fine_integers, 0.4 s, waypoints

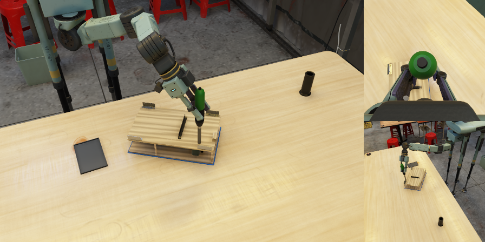R 909 299 991, 32 45 -83, 80 -60 -2, 30. Base. Camera 1669 -11 1713, -69 23 -68, 34 94 -3
90937,29941,99086,-24853,-12283,-7411,3008,0,0,0

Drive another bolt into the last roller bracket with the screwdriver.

90983,29852,98624,-24855,-12283,-7397,149,0,-1,0
